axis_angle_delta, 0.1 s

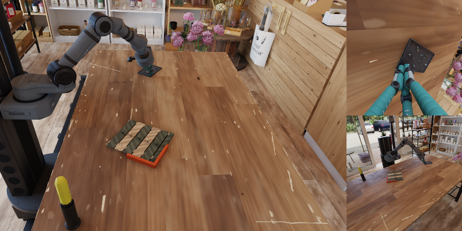R 616 382 22, 19 49 -85, -65 71 27, 2. Base. Camera 624 -1090 802, 9 80 -60, 100 -6 6

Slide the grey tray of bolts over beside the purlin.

position: 0.2 -2.0 -0.5; rotation: -0.90 0.33 -0.30 0.9; gripper: 0.0
